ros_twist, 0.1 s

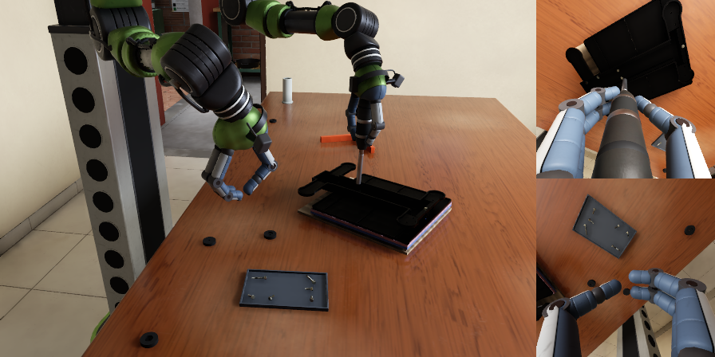R 372 -392 172, -2 -5 -100, -65 -76 5, 9, tips 0 -14 130, 12 13 131, -12 13 131. L 545 -74 180, 0 2 -100, 57 -82 -2, 20, tips 0 19 145, 12 -16 146, -12 -20 146. Base. Camera 600 -1011 511, -25 87 -42, 96 27 -2

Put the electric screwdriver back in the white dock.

right_twist: {linear: {x: 0.000, y: 0.000, z: 0.000}, angular: {x: 0.00, y: 0.00, z: 0.00}}
right_gripper: {position: 0.009}
right_thumb: {thumb_x: 0.000, thumb_y: 0.000, thumb_z: 0.000}
right_index: {index_x: 0.000, index_y: 0.000, index_z: 0.000}
right_middle: {middle_x: 0.000, middle_y: 0.000, middle_z: 0.000}
left_twist: {linear: {x: 0.000, y: 0.000, z: 0.000}, angular: {x: 0.00, y: 0.00, z: 0.00}}
left_gripper: {position: 0.005}
left_thumb: {thumb_x: 0.000, thumb_y: 0.000, thumb_z: 0.000}
left_index: {index_x: 0.000, index_y: 0.000, index_z: 0.000}
left_middle: {middle_x: 0.000, middle_y: 0.000, middle_z: 0.000}
cmd_vel: {linear: {x: 0.000, y: 0.000}, angular: {z: 0.00}}
